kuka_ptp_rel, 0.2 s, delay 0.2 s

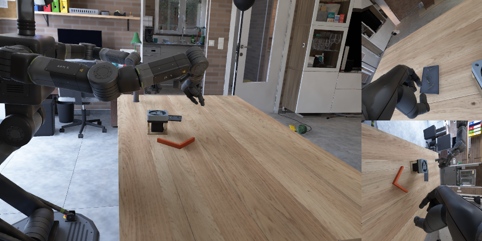R joints 85 25 -50 40 97 -86 -117, 679 -200 251, 56 18 -81, -43 90 -10, 11, tips 15 29 125, 15 66 125, 6 43 74, -10 40 66, -22 39 60. L joints 85 65 -87 102 55 -62 62, 550 347 151, 3 -8 -100, -96 -27 -1, 8, tips 17 -31 106, 18 -63 108, 6 -43 74, -10 -40 66, -21 -39 59. Torso joints 268. Base. Camera 385 -1295 536, 19 93 -31, 98 -18 5

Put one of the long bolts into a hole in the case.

R: PTP_REL {A1 -0.01, A2 0.02, A3 0.01, A4 0.05, A5 0.00, A6 0.00, A7 0.02}
R: GRIP(11.1)
L: PTP_REL {A1 -3.28, A2 -2.67, A3 0.00, A4 -4.42, A5 -4.31, A6 -0.26, A7 8.11}
L: GRIP(0.0)
L: SET_thumb({thumb_x 2.0, thumb_y -11.2, thumb_z -4.4})
L: SET_index({index_x 2.4, index_y 7.6, index_z -5.0})
L: SET_ring({ring_x 0.0, ring_y 0.8, ring_z -1.3})
L: SET_little({little_x 0.0, little_y 1.0, little_z -1.0})
